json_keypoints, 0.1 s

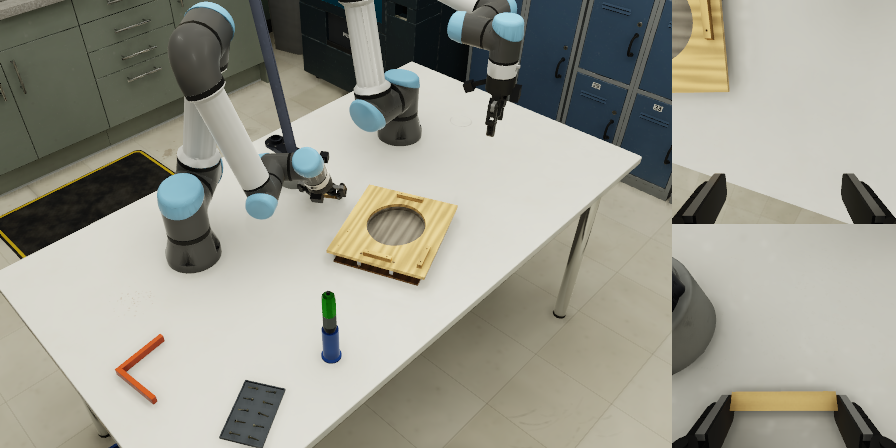R 140 1 19, -32 48 -82, 83 56 0, 77. L 477 331 260, 1 0 -100, -37 93 -1, 85. Camera 1286 -1002 1202, -56 51 -65, 69 72 -3
{"right": {"points": [177.4, -56.8, 117.5, 99.3, -26.2, 19.0, 179.7, 27.6, 19.4]}, "left": {"points": [475.3, 331.0, 380.0, 457.4, 379.6, 259.6, 496.6, 281.8, 260.4]}}

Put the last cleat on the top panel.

{"right": {"points": [177.3, -56.8, 120.5, 104.0, -23.1, 22.0, 175.0, 24.4, 22.4]}, "left": {"points": [475.3, 330.8, 380.1, 457.4, 379.4, 259.7, 496.6, 281.6, 260.5]}}
